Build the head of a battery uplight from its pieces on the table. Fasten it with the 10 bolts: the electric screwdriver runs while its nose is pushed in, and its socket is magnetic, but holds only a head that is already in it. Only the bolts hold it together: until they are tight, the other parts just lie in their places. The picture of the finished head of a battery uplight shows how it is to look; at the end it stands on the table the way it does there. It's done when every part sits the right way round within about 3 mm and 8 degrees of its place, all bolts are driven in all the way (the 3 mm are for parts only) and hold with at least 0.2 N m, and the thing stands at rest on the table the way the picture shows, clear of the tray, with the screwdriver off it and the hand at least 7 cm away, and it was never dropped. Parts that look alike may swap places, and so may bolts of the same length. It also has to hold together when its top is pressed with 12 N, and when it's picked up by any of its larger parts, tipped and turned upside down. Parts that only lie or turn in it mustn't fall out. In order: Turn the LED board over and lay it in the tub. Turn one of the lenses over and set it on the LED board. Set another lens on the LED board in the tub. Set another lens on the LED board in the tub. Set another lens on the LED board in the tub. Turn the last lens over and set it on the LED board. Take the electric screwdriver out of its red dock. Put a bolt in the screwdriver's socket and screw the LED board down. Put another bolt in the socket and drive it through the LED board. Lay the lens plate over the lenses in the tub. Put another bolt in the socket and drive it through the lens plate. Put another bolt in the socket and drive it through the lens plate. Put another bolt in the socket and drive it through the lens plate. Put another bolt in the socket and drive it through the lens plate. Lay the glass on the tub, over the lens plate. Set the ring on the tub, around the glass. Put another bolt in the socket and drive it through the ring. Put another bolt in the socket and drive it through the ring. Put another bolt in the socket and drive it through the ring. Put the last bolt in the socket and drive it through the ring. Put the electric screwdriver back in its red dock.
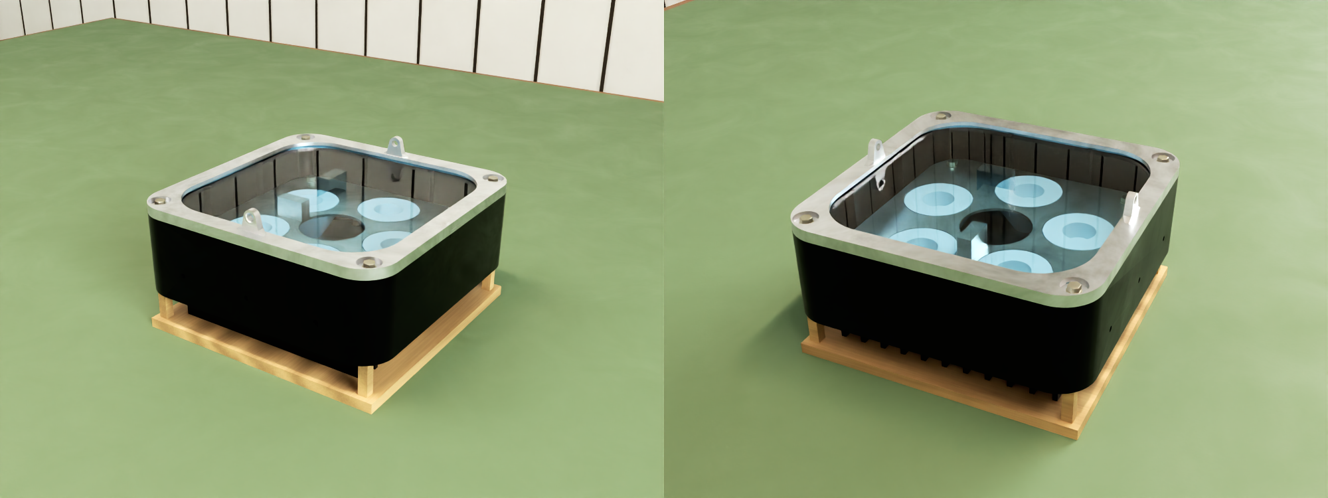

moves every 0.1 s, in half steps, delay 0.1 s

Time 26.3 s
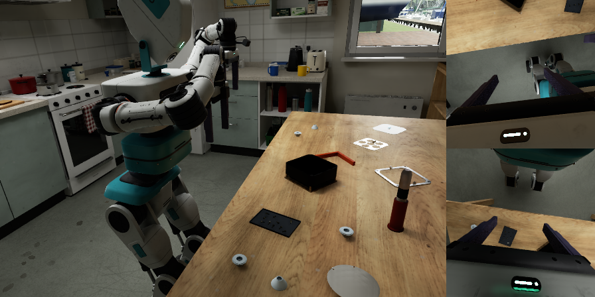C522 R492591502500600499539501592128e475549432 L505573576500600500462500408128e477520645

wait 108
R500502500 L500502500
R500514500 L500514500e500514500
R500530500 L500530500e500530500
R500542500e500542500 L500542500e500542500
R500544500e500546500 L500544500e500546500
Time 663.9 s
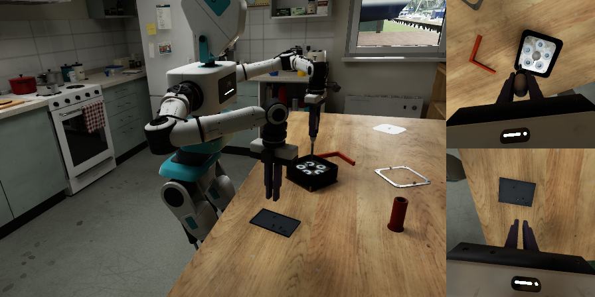C522 R531624445499600501580501440012e457568436 L592618556500600499440499420029e579549630

L501506503
L502506501
hold
hold
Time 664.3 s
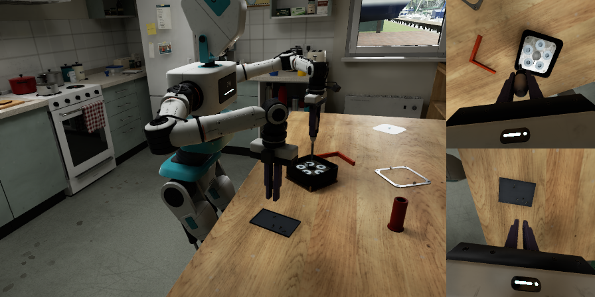C522 R531624445499600501580501440012e457568436 L592618556500600499440499420029e579550631

hold
hold
hold
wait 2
L500508500
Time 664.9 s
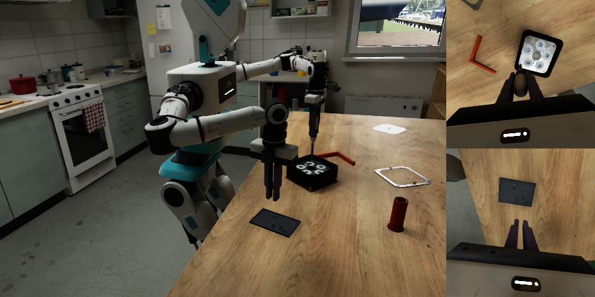C522 R531624445499600501580501440012e457568436 L593618556500600499440499420029e579550630

hold
hold
L500508500
hold
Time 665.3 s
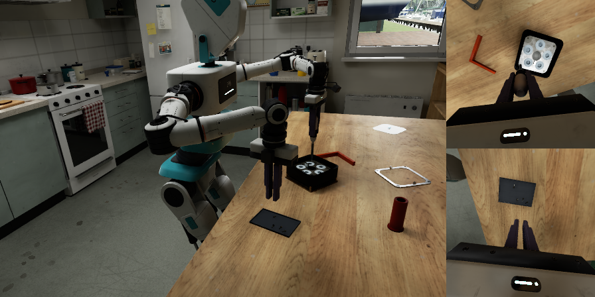C522 R531624445499600501580501440012e457568436 L592618556500600499440499420029e579550630

hold
L499508502
L498508504
hold
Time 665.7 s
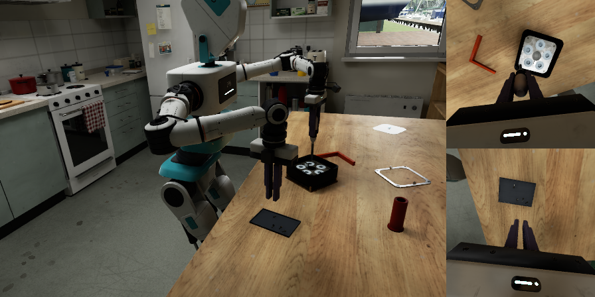C522 R531624445499600501580501440012e457568436 L592618556500600499440500420029e579550631

L501508503
hold
L499508502
hold
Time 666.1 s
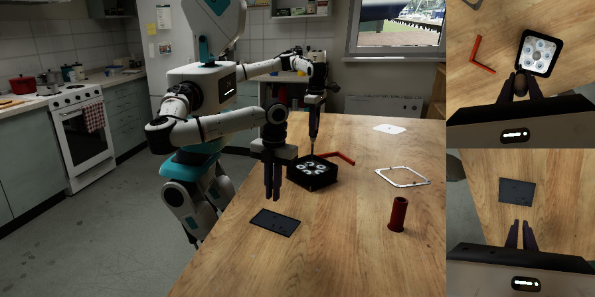C522 R531624445499600501580501440012e457568436 L592618556500600499440499420029e579550631

hold
hold
hold
hold
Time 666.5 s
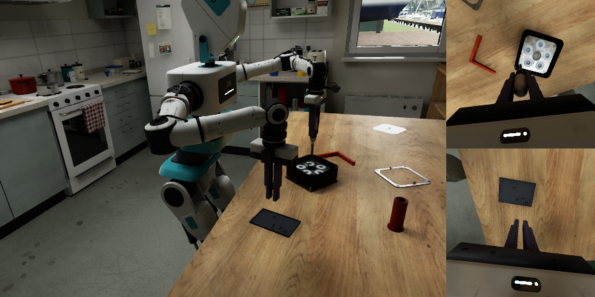C522 R531624445499600501580501440012e457568436 L592618556500600499440499420029e579550631

hold
hold
hold
hold
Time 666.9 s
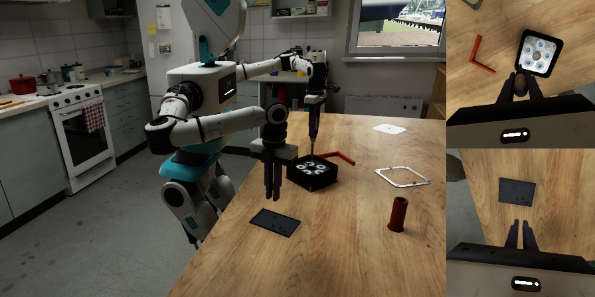C522 R531624445499600501580501440012e457568436 L592618556500600499440499420029e579550631

hold
L499508502
L499510502
hold
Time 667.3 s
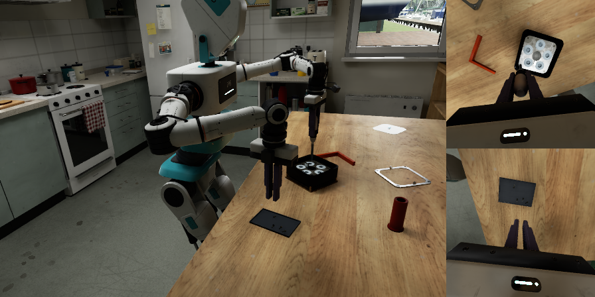C522 R531624445499600501580501440012e457568436 L592619556500600499440499420029e579550631

hold
L500508500
hold
hold
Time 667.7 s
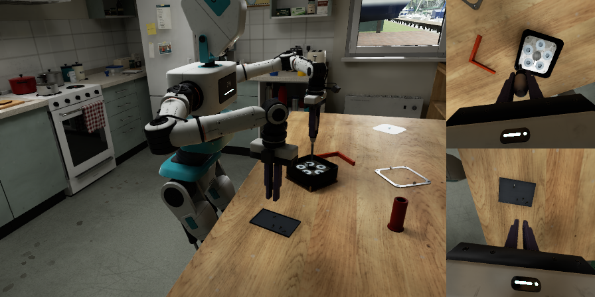C522 R531624445499600501580501440012e457568436 L592619556500600499440499420029e579550631

L499508502
hold
hold
L502508501
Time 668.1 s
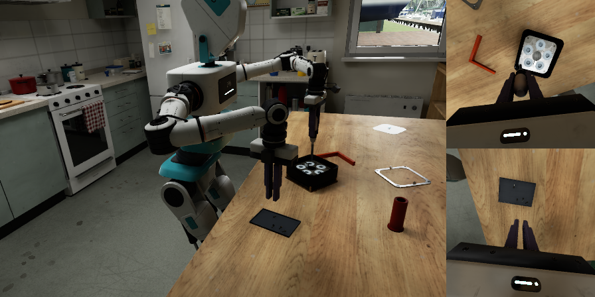C522 R531624445499600501580501440012e457568436 L592619556500600499440499420029e579550631

hold
L499510502
hold
hold
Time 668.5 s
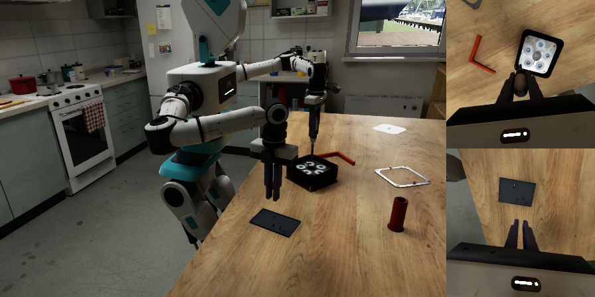C522 R531624445499600501580501440012e457568436 L592619556500600499440499420029e579550631

hold
hold
hold
hold
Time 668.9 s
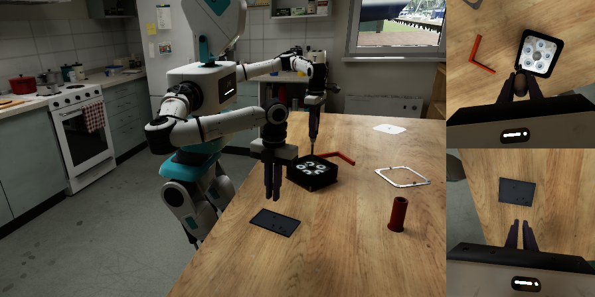C522 R531624445499600501580501440012e457568436 L592619556500600499440499420029e579550631

hold
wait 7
L500506500
L500504500
L500500500
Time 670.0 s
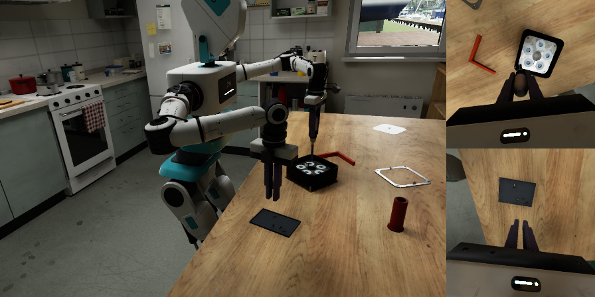C522 R531624445499600501580501440012e457568436 L592619556500600499440499420029e579550630

L499494502
L499484502
L500468500
L498454499
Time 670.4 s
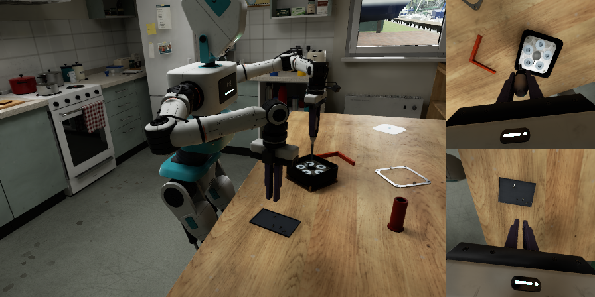C522 R532624445499600501580501440012e457568436 L592615556500600499440499420029e579549631

L498452499
L500456500e495474497
L500462500
L500476500
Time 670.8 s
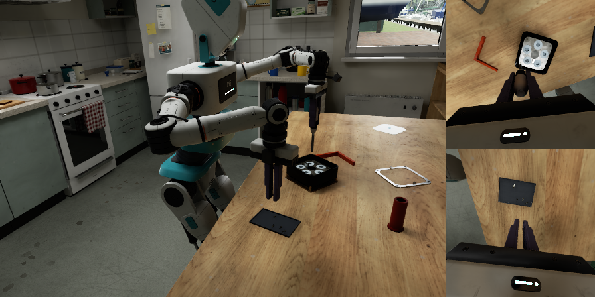C522 R532624445499600501580501440012e457568436 L592606556500600499440499420029e578544630

hold
hold
L500500500
hold
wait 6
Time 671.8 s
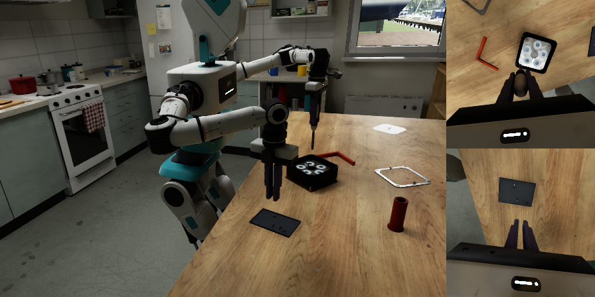C522 R532624445499600501580501440012e457568436 L592605556500600499440499420029e578544630

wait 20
L493498496
L485496490
L473496479
L460496469
L446500462
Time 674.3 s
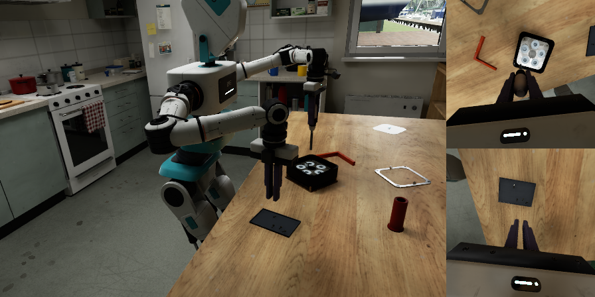C522 R532624445499600500580501440012e457568436 L588605552500600500440500420029e578543626

L433502455
L437510457e494494460
L450520466
L467526478499500502500
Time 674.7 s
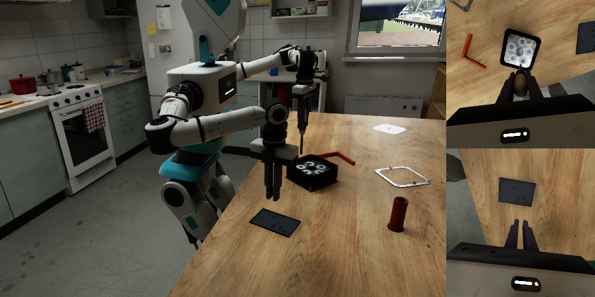C522 R531624445499600501580501440012e457569436 L575607543500600500440500420029e577542618

L479528489
L489524494
L496516498
L500508500
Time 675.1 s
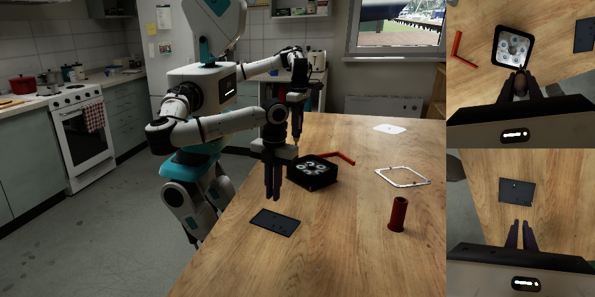C522 R532624445499600501580501440012e457568436 L571612541500600499440499420029e577545616

hold
L500498500
hold
hold
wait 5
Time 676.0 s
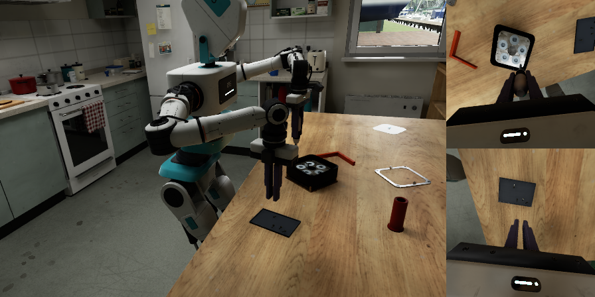C522 R532624445499600501580501440012e457568436 L571613541499600499440499420029e577545616

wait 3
L497502501
L493508505
L489512508
L492512507
L495512504
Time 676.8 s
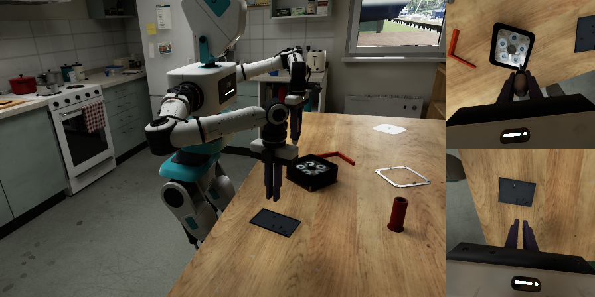C522 R532624445499600501580501440012e457568436 L569615542500600499440499420029e578546617

L497512501
L498512499
L500510500
L500506500
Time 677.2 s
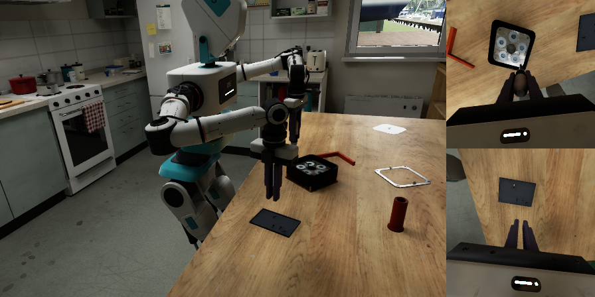C522 R532624445499600501580501440012e457568436 L569618542499600499440499420029e578547617

L500508500
hold
L500508500
hold
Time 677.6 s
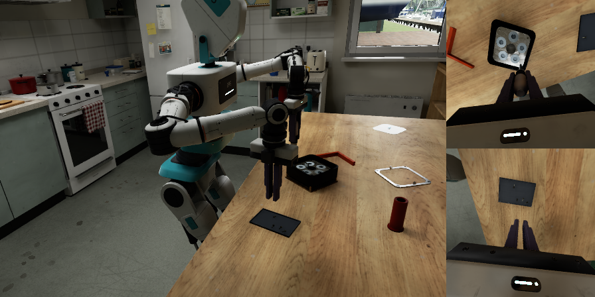C522 R531624445499600501580501440012e457568436 L569618542500600499440499420029e578547617

hold
L503508499
L500508500
L499508502
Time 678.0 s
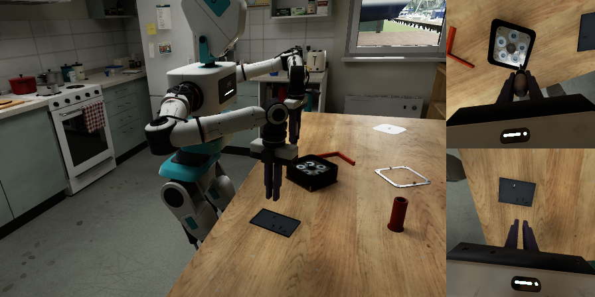C522 R531624445499600500580501440012e457568436 L569618542500600500440500420029e578547617

hold
L501508503e501498503
hold
L499508502
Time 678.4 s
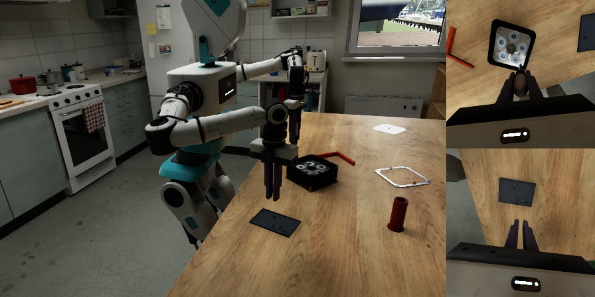C522 R532624445499600501580501440012e457568436 L569619542500600499440499420029e578547618

hold
hold
hold
hold
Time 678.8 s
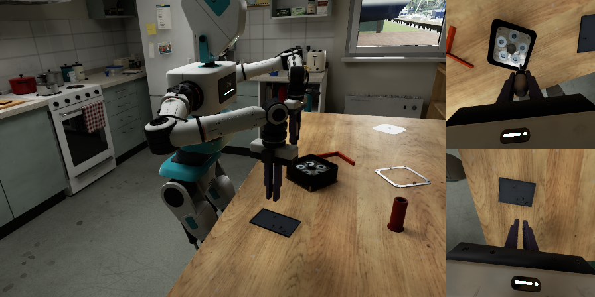C522 R531624445499600501580501440012e457568436 L569619542500600499441499419029e578547617

hold
hold
hold
L500508500
hold
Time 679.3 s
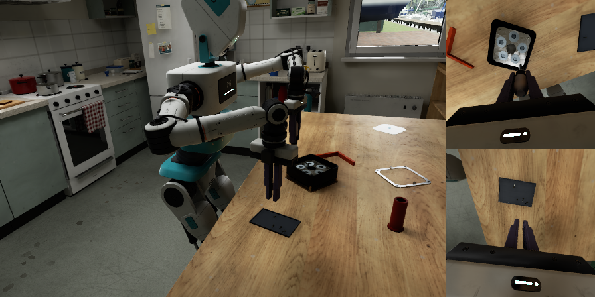C522 R531624445499600500580501440012e457568436 L569619542500600499440499420029e578547617

hold
L499508502
hold
hold
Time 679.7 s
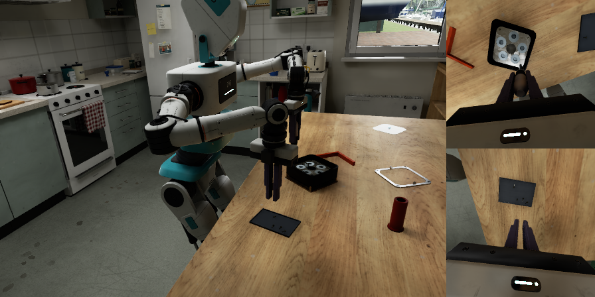C522 R531624445499600501580501440012e457568436 L569619542500600499440499420029e578547617

L500508500
hold
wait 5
L499504502
L499500502
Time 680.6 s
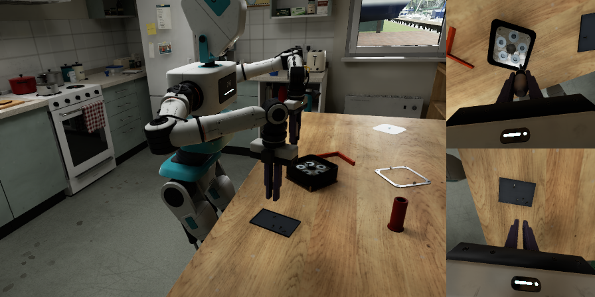C522 R531624445499600501580501440012e457568436 L569619542500600499440499420029e578547617

L499496502
L500488500
L498474499
L503456499
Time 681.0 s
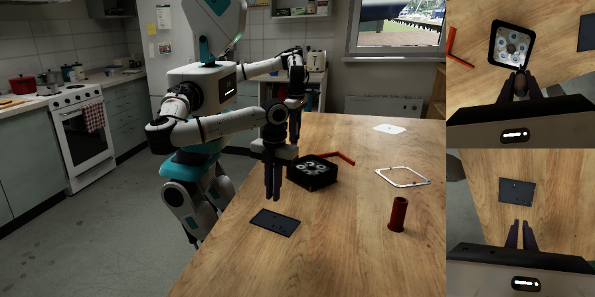C522 R532624445499600501580501440012e457568436 L569616542499600499440499420029e578546617

L510450499
L529452493
L548460487
L568472480e494490478
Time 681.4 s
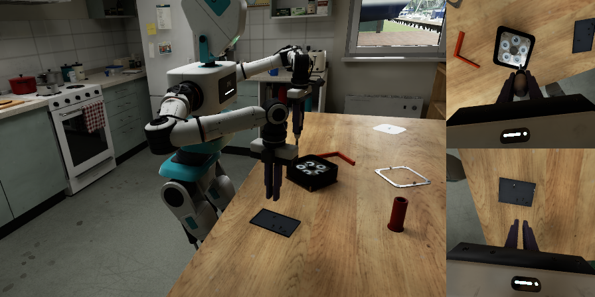C522 R532624445499600500580501440012e457568436 L575606541499600499440499420029e577543616

L585488473
L595498472
L599502472501498498500
L589508473
